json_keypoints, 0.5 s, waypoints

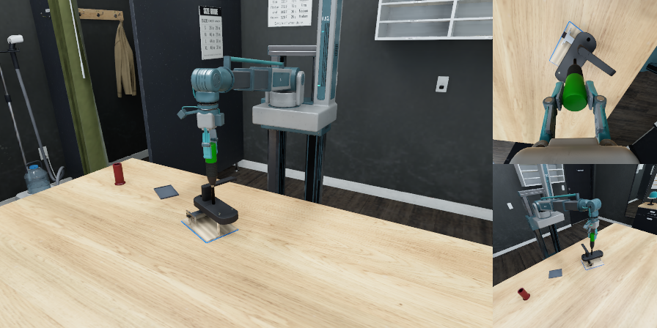R 770 89 1030, 0 0 -100, -96 -26 0, 37. Base. Camera 1584 741 1378, -79 -50 -35, -53 85 -2
{"arm": {"points": [770.0, 88.3, 1149.6, 797.7, 96.3, 1029.7, 742.7, 81.2, 1029.5]}, "base": [0.0, 0.0, 0.000]}

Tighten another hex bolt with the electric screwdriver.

{"arm": {"points": [771.3, 90.5, 1163.9, 790.9, 96.2, 1043.9, 751.2, 85.3, 1043.9]}, "base": [0.0, 0.6, 0.000]}
